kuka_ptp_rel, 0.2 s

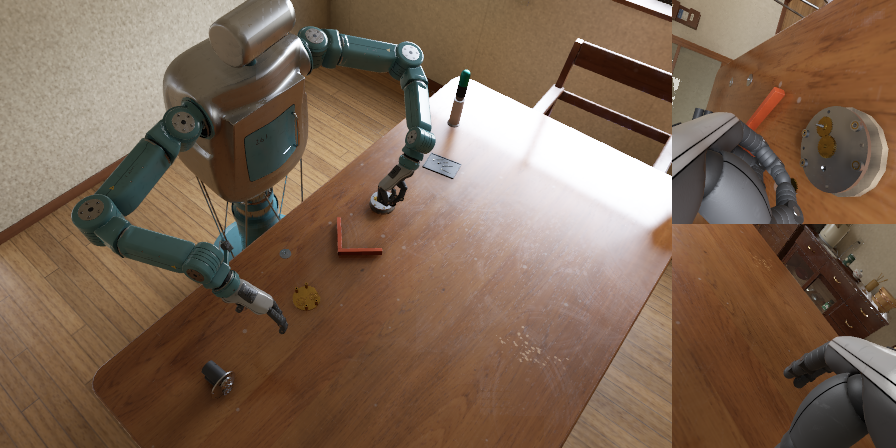R joints 64 79 -54 104 82 -56 3, 518 -404 933, 0 0 -100, 94 34 0, 96, tips 15 -12 123, 21 106 124, 4 106 125. L joints 79 53 -92 98 110 -47 -93, 483 174 804, 34 -12 -93, 42 91 4, 0, tips 18 -41 106, 19 -54 108, 6 -45 63. Torso joints 254. Base. Camera 1024 -719 2031, -40 46 -79, 75 66 1

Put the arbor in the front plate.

R: PTP_REL {A1 0.01, A2 -0.04, A3 0.00, A4 -0.05, A5 -0.01, A6 -0.02, A7 -0.02}
L: PTP_REL {A1 1.39, A2 -3.29, A3 -0.21, A4 -4.93, A5 3.29, A6 -8.92, A7 -0.60}
